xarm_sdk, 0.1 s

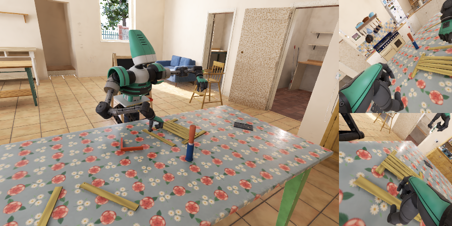R 516 -217 809, 0 0 -100, 1 100 0, 25, tips 16 19 106, 16 75 107, 6 44 74, -10 40 66, -21 39 59. L 549 239 1008, 22 -16 -96, -79 55 -27, 25, tips 16 -19 106, 17 -74 107, 6 -43 74, -10 -40 66, -21 -39 60. Base. Camera 1343 -1031 1424, -61 70 -38, 74 67 6
right.set_servo_cartesian([516.4, -217.0, 809.2, -179.8, 0.0, 179.3])
right.set_gripper_position(220)
right.move_thumb(16.2, 19.3, 106.3)
right.move_index(16.3, 74.7, 107.2)
right.move_middle(6.5, 43.8, 74.1)
right.move_ring(-10.1, 40.3, 65.9)
right.move_little(-21.2, 39.3, 59.3)
left.set_servo_cartesian([548.9, 238.8, 1008.1, -164.6, -0.3, -124.8])
left.set_gripper_position(219)
left.move_thumb(16.2, -19.0, 106.3)
left.move_index(16.6, -74.3, 107.5)
left.move_middle(6.2, -43.3, 74.2)
left.move_ring(-9.7, -40.1, 65.8)
left.move_little(-21.0, -38.9, 59.8)
base.move(0.0, 0.0, 0.0)

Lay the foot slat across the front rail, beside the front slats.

right.set_servo_cartesian([519.9, -212.7, 792.8, -179.8, 0.0, 179.8])
right.set_gripper_position(216)
right.move_thumb(16.1, 19.3, 106.4)
right.move_index(16.2, 74.7, 107.1)
right.move_middle(6.5, 44.0, 73.6)
right.move_ring(-10.1, 40.3, 66.0)
right.move_little(-21.1, 39.3, 59.3)
left.set_servo_cartesian([548.9, 238.7, 1008.0, -164.6, -0.3, -124.8])
left.set_gripper_position(217)
left.move_thumb(15.8, -19.4, 106.3)
left.move_index(16.6, -74.4, 107.4)
left.move_middle(6.2, -43.3, 74.3)
left.move_little(-20.8, -39.2, 59.0)
